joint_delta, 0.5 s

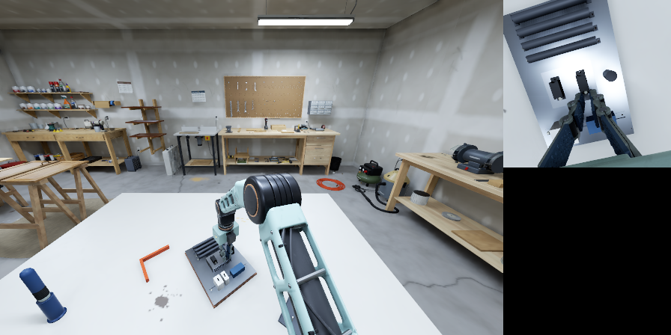R joints -19 47 8 84 -6 45 -11, 571 250 64, 6 5 -100, 64 -77 0, 13. Torso joints 306. Base. Camera 13 135 721, 93 0 -37, 0 -100 0

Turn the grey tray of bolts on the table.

R491455491531477516492515 B500500500
